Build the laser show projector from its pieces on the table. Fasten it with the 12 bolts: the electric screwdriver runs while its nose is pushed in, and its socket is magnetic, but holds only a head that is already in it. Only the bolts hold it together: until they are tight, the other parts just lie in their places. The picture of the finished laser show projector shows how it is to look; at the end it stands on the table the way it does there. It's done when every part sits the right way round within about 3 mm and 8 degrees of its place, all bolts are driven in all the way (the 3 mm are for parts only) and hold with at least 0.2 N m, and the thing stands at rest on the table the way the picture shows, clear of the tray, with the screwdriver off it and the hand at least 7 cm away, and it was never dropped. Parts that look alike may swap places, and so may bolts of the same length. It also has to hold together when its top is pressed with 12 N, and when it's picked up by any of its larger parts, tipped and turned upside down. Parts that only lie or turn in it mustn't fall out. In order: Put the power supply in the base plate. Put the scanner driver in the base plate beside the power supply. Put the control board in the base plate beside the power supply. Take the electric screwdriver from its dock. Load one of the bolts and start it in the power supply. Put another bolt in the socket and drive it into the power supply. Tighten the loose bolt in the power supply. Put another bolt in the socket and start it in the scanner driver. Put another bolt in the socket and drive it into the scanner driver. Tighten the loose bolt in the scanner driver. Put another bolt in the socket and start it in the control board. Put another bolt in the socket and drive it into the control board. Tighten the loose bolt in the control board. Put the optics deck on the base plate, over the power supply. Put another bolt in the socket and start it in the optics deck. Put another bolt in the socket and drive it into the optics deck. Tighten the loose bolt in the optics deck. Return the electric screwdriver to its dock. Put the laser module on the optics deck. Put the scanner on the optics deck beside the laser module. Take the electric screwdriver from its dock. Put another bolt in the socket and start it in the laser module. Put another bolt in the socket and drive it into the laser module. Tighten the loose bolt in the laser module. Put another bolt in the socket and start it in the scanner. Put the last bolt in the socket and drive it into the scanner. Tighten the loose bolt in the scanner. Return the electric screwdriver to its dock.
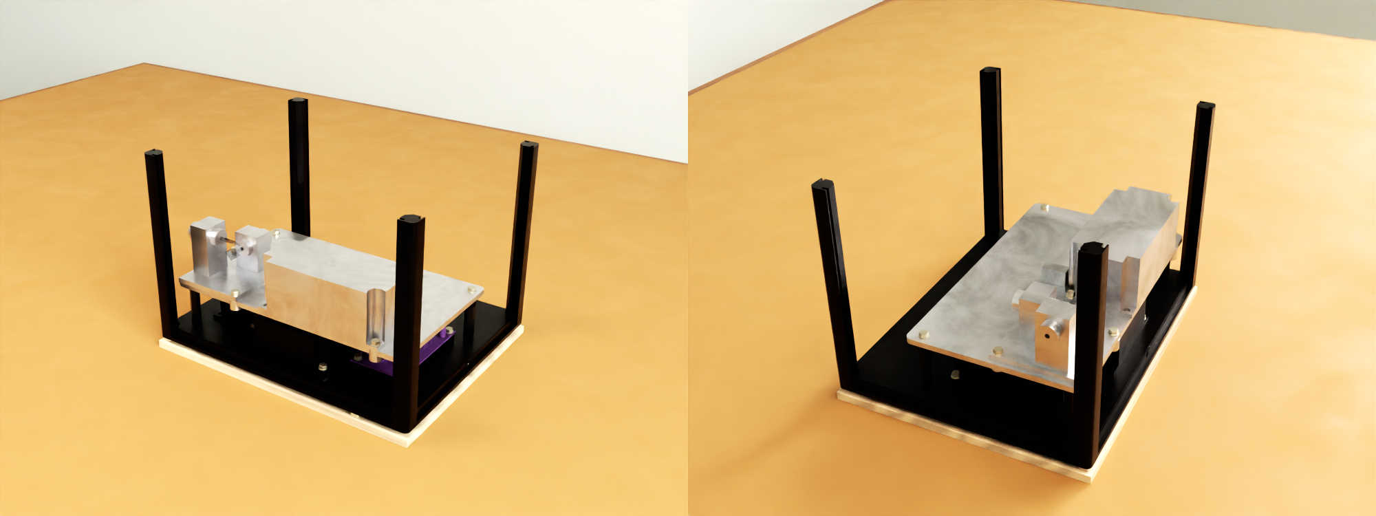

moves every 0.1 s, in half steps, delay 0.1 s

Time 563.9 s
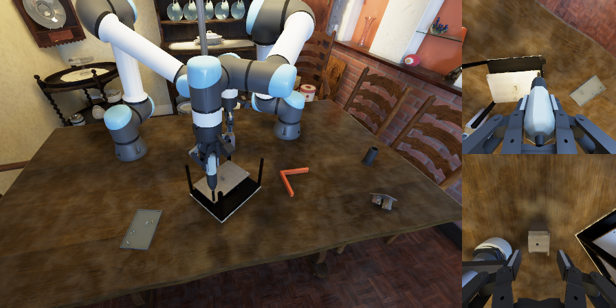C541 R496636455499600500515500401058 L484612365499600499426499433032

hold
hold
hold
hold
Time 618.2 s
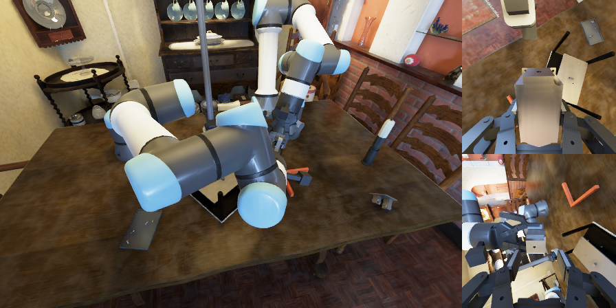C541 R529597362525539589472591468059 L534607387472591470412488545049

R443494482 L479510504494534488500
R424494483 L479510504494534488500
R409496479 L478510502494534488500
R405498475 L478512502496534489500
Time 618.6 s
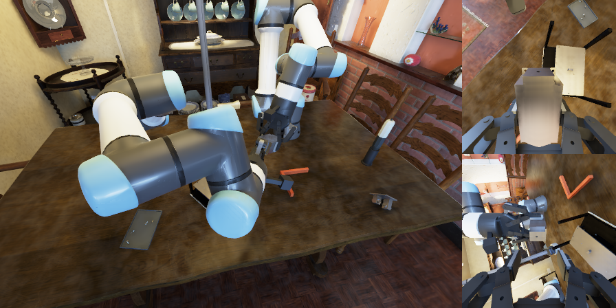C541 R514595357525538589473591469059 L530610387473593473425498566049

R402500475 L478510502496536489500
R404500476 L479508501496536489500
R403498474 L478510502495536491500
R403498474 L478510502495536491500
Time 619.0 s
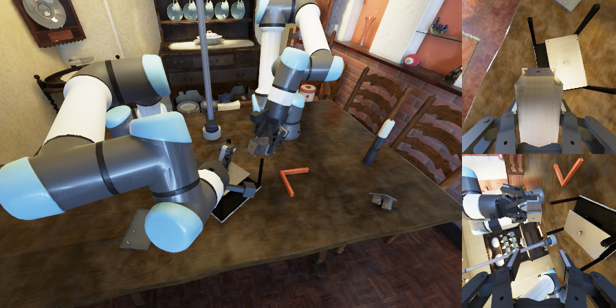C541 R492595352525538589473591469059 L525613388474594477446506584049

R412500478 L478508502495534491500
R431500483 L478508502495534491500
R453500488 L478510502495536491500
R475500493 L478510502495536491500
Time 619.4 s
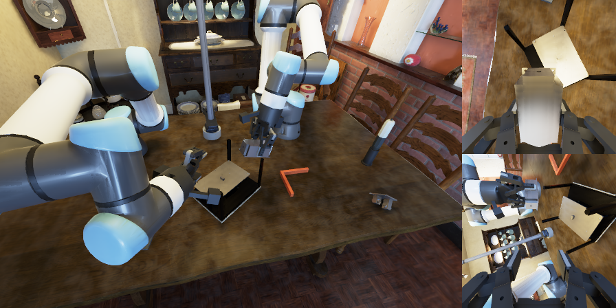C541 R477595348525538589473591469059 L520616388475595480471512595049

L478510502495536491500
L479508504495536491500
R500500500 L479508504496536492500
L479508501496536492500
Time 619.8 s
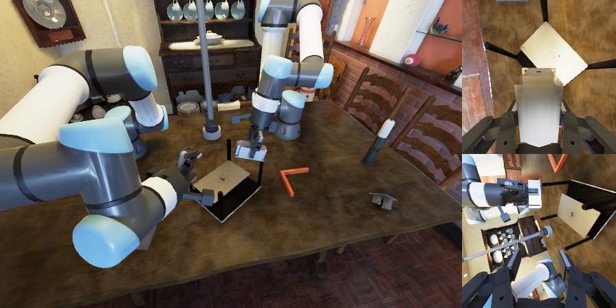C541 R476595348525538589473591469059 L515619389477596483499517599049

L479508501496536492500
L478510502496536492500
L480508502496534492500
L478510502496536492500
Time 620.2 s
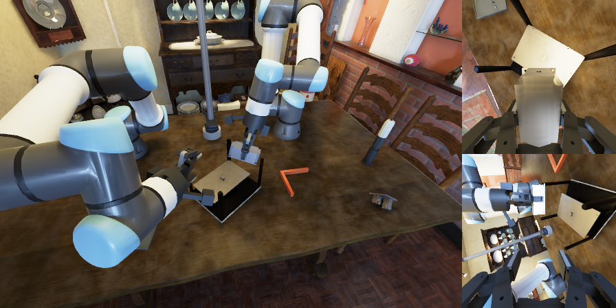C541 R476595348524538589473591469059 L510621389480597487530519594049

L478510502496536492500
L479510504495536493500
L479510504495536493500
L479510501498536493500
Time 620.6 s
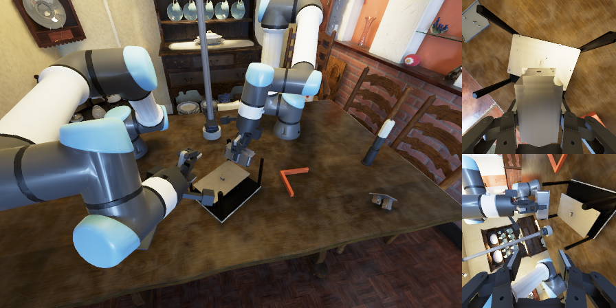C541 R476595348524538589473591469059 L505624390482598489552519583049

L479508501498536493500
L478510502497536495500
L476510504497538495500
L479510501498536493500
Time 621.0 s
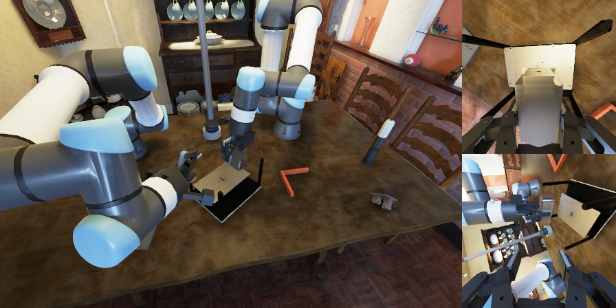C541 R476595348524538589473591469059 L500627390484598492574518565049

L479508501498536493500
L478508502497536495500
L479508501497536495500
L479508501498536493500
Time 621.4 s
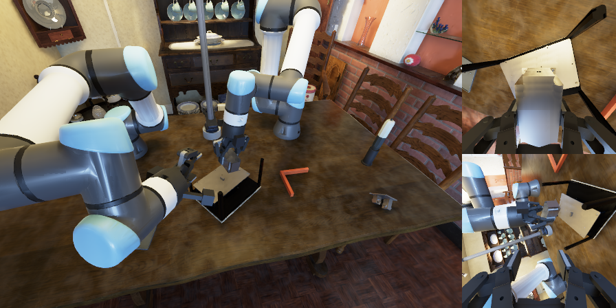C541 R476595348524538589473591469059 L496630390487599493590515541049

L480508502499536494500
L479510504499536494500
L478510502498538496500
L479510501498538496500
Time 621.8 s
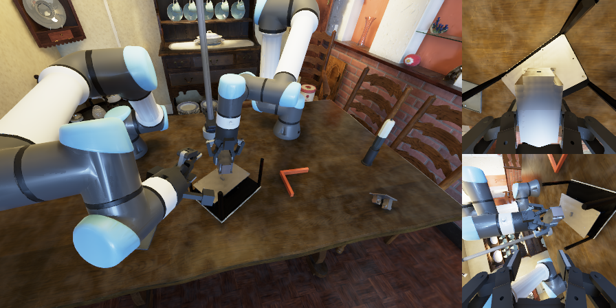C541 R476595348524538589473591469059 L491632391490599496598511514049

L479508501498536496500
L478508502499536494500
L479510501498538493500
L480510502498538496500
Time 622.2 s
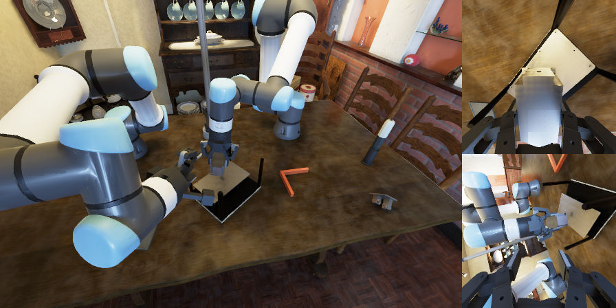C541 R476595348524538589473591469059 L486636391494600497598506482049

L482512503500536497500
L480512502501536496500
L482514501499536494500
L483516502499536494500
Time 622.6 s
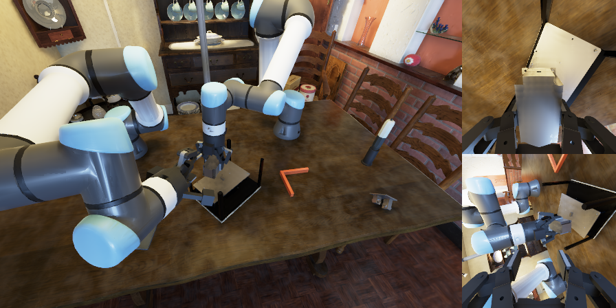C541 R476595348524538589473591469059 L482639392496600499591503459049

L486516502501536496500
L485518503501536496500
L484520500500532497500
L489528501500524497500
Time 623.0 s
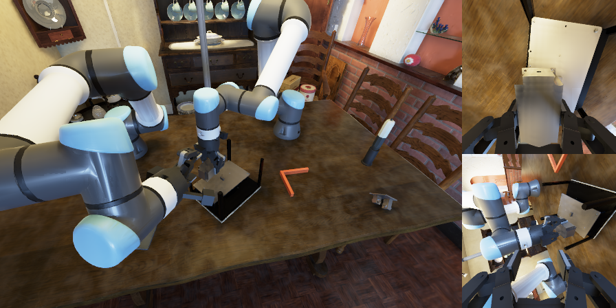C541 R476595348524538589473591469059 L479643392499600500577501437049

L493532499498514499500
L496528502498508499500
L499518502
L500508500
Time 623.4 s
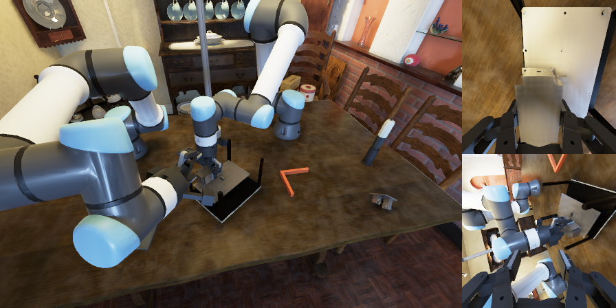C541 R476595348524538589473591469059 L478650392500600499573499431049

hold
hold
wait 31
L500498500502500501500
L500500500
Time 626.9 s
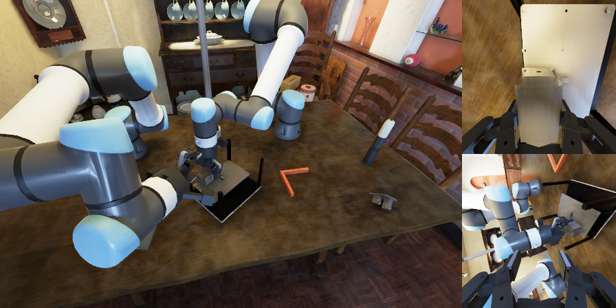C541 R476595348524538589473591469059 L478650392500600500573500431049

L500502500
L500502500
L500502500
L500502500
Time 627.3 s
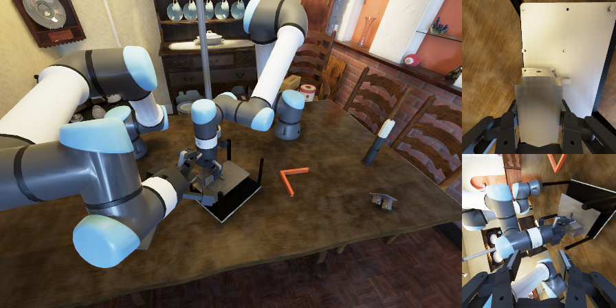C541 R476595348524538589473591469059 L478651392500600500573500431049

L500504500
L500504500
L500504500
L500502500
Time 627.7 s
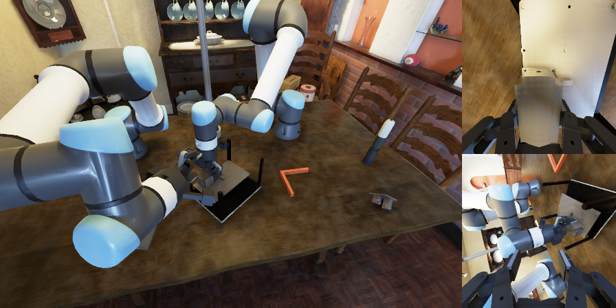C541 R476595348524538589473591469059 L478653392500600500573500431049

L500502500
L500502500500498500500
L500502500502492501500
L500502500502492501500
hold
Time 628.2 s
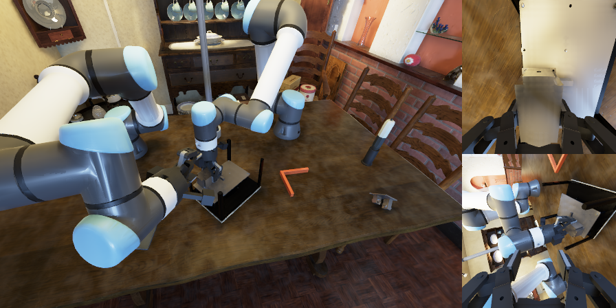C541 R476595348524538589473591469059 L478653392500600500574500432049

L500502500500498500500
L500502500500508500500
L500502500500512500500
hold
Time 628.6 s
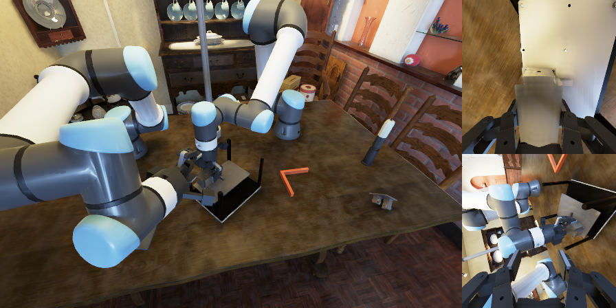C541 R476595348524538589473591469059 L478653392500600500572500431049

L500502500500508500500
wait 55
L500502500500504500500
L500502500500500500500
L500502500500498500500
hold
L500506500500498500514
L500506500500498500508
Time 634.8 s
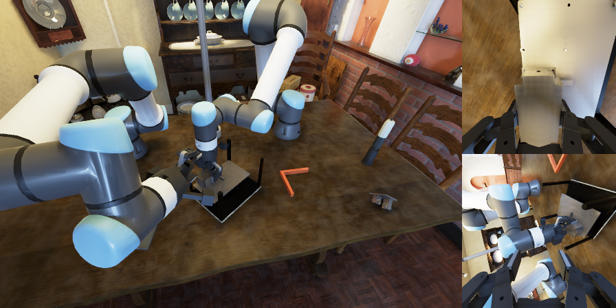C541 R476595348524538589473591469059 L478653392500600500572500431050

hold
L500498500
L500494500
L500484500
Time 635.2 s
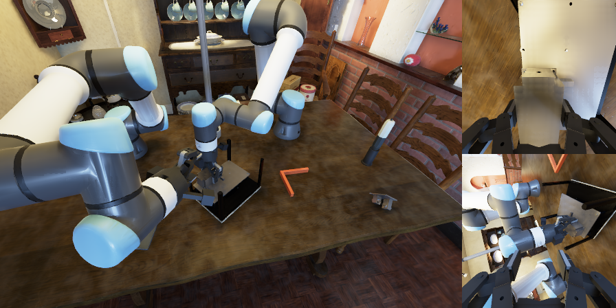C541 R476595348524538589473591469059 L478653392500600500573500431058

L500470500
L500454500
L507442498
L518434497502498501500
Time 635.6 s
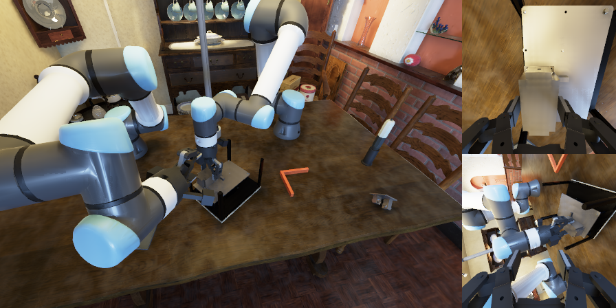C541 R476595348524538589473591469059 L478646392500600500573500431058

L538440494503496503517
L560450492502494504500
L579462491503492505500
L593470490503490505500
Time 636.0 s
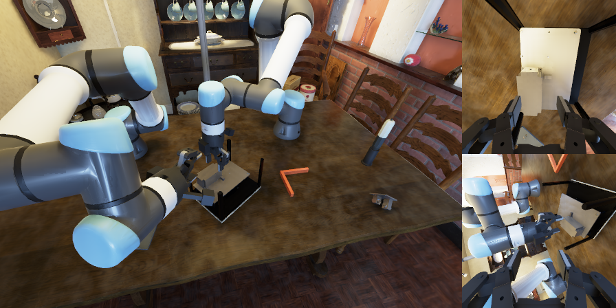C541 R476595348524538589473591469059 L488634391497600501575503434058

L600474488503490505500
L598478489505490507500
L601478489505490507500
L601478489503490505500
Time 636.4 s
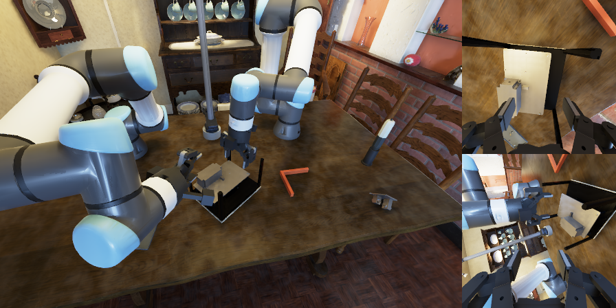C541 R476595348525538589473591469059 L509629388491600503580509440075

L601478486503490505500
L602480487505490504500
L600488488505490504500
L601492486503490505500
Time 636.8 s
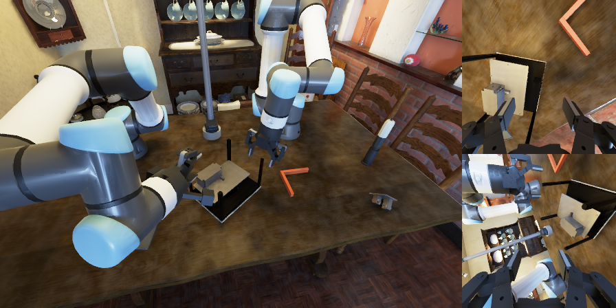C541 R476595348525538589473591469059 L531624386486599505583514446075

L602496487503490505500
L602498487503490505500
L605500487503490505500
L605500484505490504500
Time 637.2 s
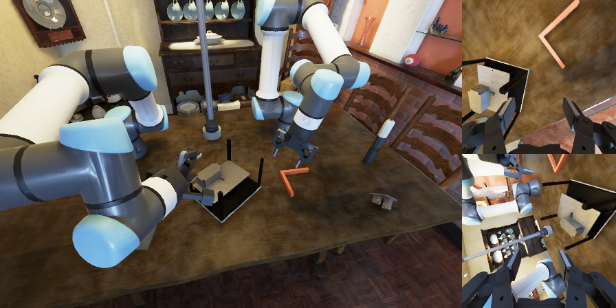C541 R476595348525538589473591469059 L553623383480598505586520453075

L604502486505490504500
L601502486503490505500
L602500487503490505500
L602500487503490505500
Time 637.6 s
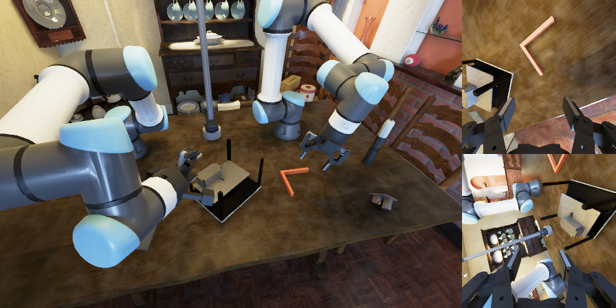C541 R476595348524538589473591469059 L576623380475597506588525460075

L602504487503490505500
L598506486503490505500
L600514488503490505500
L594524488503490505500
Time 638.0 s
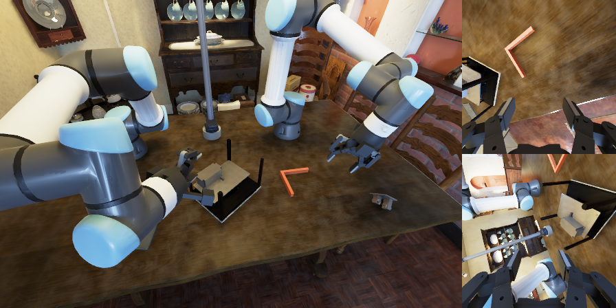C541 R476595348524538589473591469059 L598624377470595506590531468075

L595534487503490505500
L592542487503492505500
L594546488503490505500
L594546488503490505500
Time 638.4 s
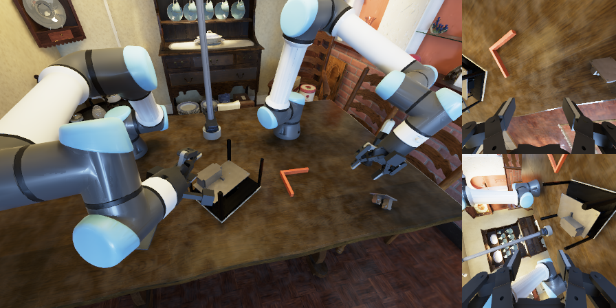C541 R476595348524538589473591469059 L619632375465593506590536475075

L591542489503490505500
L591544489503490505500
L588544489503490505500
L584542488503490505500
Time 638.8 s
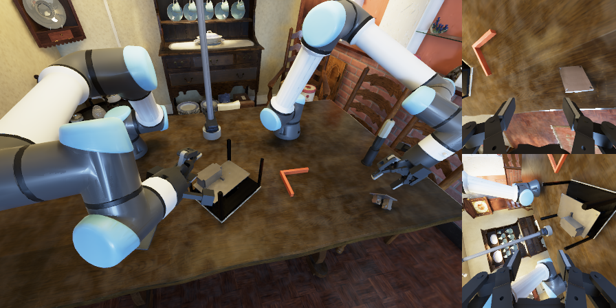C541 R476595348524538589473591468059 L639641372460591506590541483075

L572534491502492504500
L549524493500494503500
L527512496
L511504499
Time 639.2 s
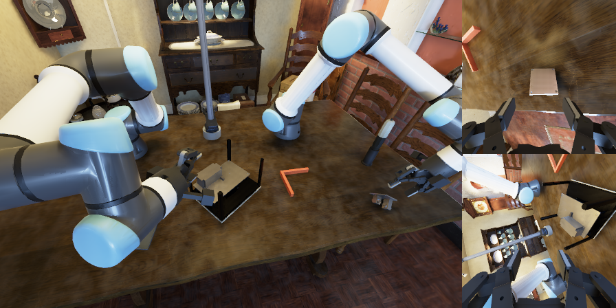C541 R476595348524538589473591469059 L653648370456590505589544489075

hold
hold
hold
hold
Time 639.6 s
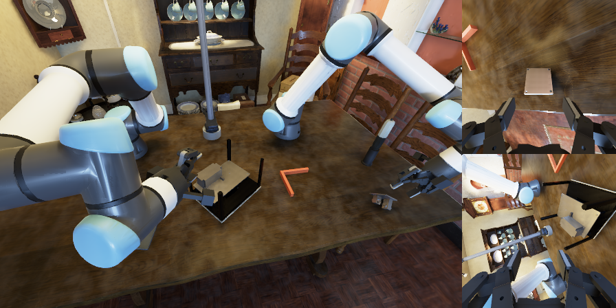C541 R476595348524538589473591469059 L653648370457590505589544489075

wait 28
L499504502
L496510502
L490520502
L483530502
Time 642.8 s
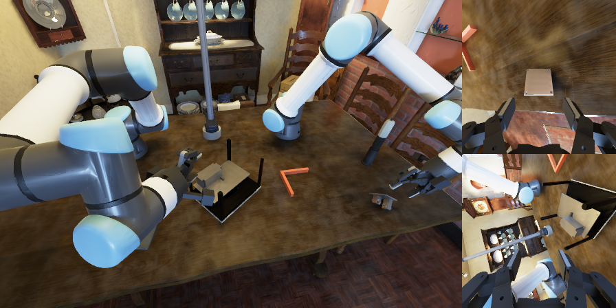C541 R476595348524538589473591469059 L652649371457590505589544489075

L480536502500498500500
L483536502
L486532502
L489522501
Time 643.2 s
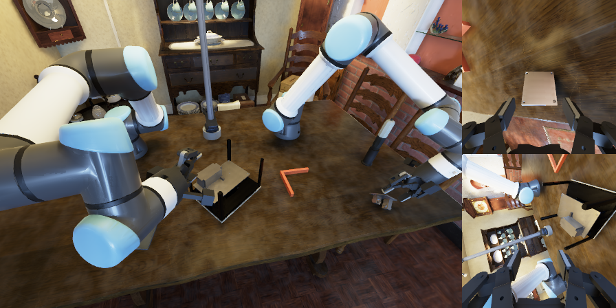C541 R476595348524538589473591469059 L648657371456590505589544489075

L493512502
hold
hold
L500500500500500500460
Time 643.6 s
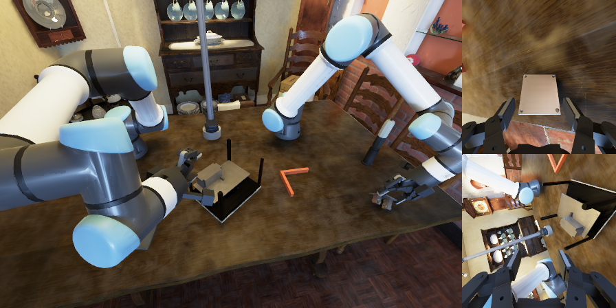C541 R476595348524538589473591469059 L647659371456590505589544489075

L500500500500500500460
L500500500500500500460
L500500500501500498490
L500500500501500498490
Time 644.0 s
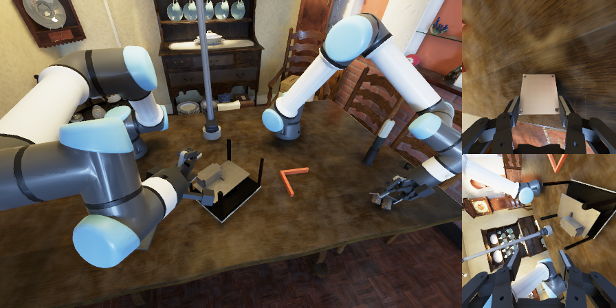C541 R476595348524538589473591469059 L647659371456590505589544489057

L500496500500500500490
L501488498
L501470498
L500450500
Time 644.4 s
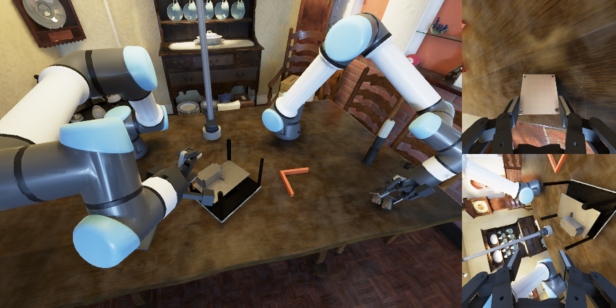C541 R476595348524538589473591469059 L647658371457590505589544490057

L502446501
L500456500
L500472500
hold
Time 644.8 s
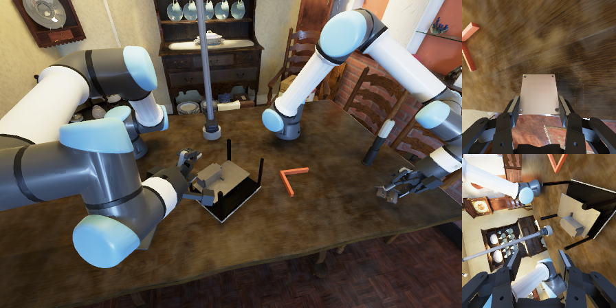C541 R476595348524538589473591469059 L647648371457590505590543489057

hold
hold
hold
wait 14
R502500501500500497479 L494496501498500499500
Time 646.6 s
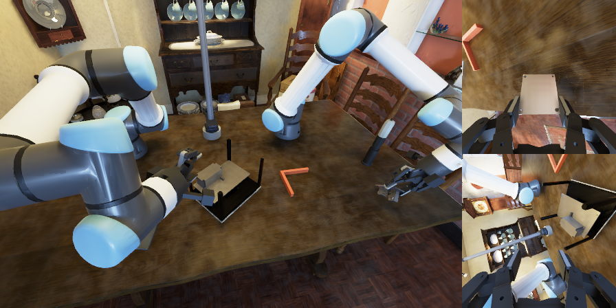C541 R476595348524538589473591469059 L647647371457590505589544490057

R506502502498498493500 L482492503494500498500
R512502504494494488500 L464486507488500493500
R519502508492490481500 L444478512479500488500
R525500510490488474500 L429470515473502486500
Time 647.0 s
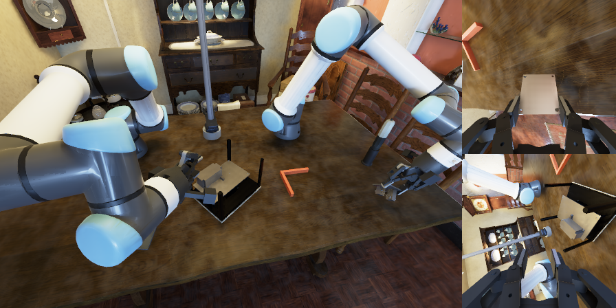C541 R478596348524539589480592465038 L641645372460592499591540487057

R527500511491488470500 L418466519471502485500
R528500510489486468500 L412464519470500483500
R528502510489486468500 L411462521468500482500
R530500511489486468500 L413464522470500483500
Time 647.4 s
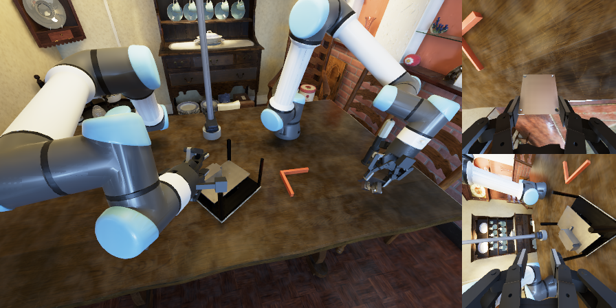C541 R484596351524540588505590458038 L624638376471593478595524479057

R530500511489488468500 L413464522470500483500
R530500511489488468500 L410462523468502485500
R528502513488486470500 L411464521468502485500
R530502511489486468500 L410466520468502485500
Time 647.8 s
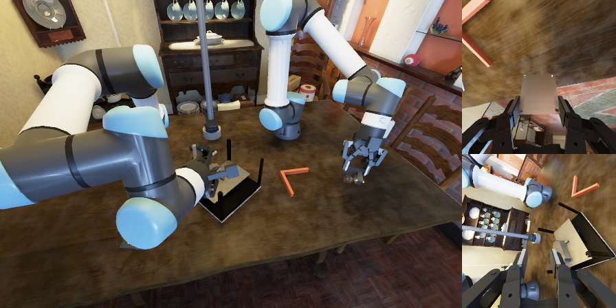C541 R490596353525541588530583453038 L604630381483589457596507475057

R530500511489486468500 L410466520470502483500
R528500510489488468500 L412466519470502483500
R531498512489488468500 L414464521468502485500
R531500509489486468500 L414464521468502485500
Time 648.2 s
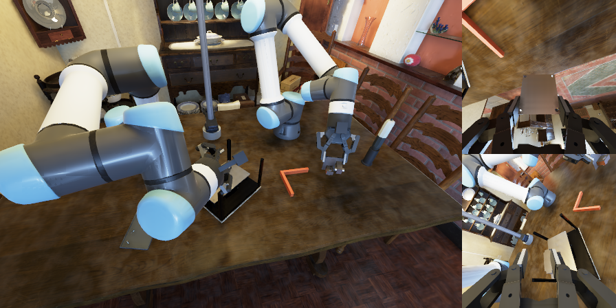C541 R496596356526542587553569451038 L585622386493578438596488474057

R531502509489486468500 L412462519468502485500
R530502511489488468500 L410462520468502485500
R527502511489488468500 L411464521468502485500
R528500510489486468500 L411464521470502483500
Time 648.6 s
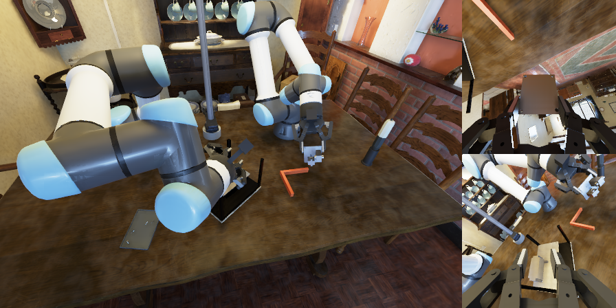C541 R503596358527543586573550452038 L566614390501562421593471478057

R528500510488486470500 L412464519470502483500
R530500511490488471500 L415466516468502485500
R530500511489488468500 L418466516468500485500
R528502510489486468500 L430472513474500487500
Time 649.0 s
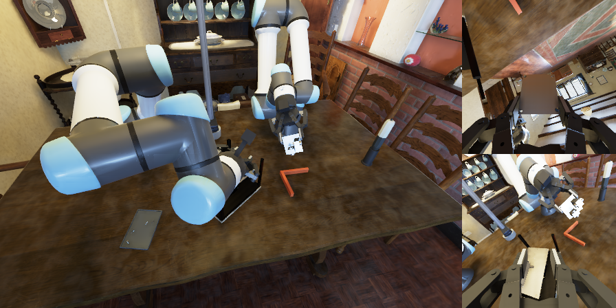C541 R510596360529544585588524458038 L545605396507539408588454487057

R528500513489486468500 L448480510482500491500
R531500512489486468500 L468490502489502494500
R530498511489488468500 L487496497
R528500510489488468500 L498500496498500499500
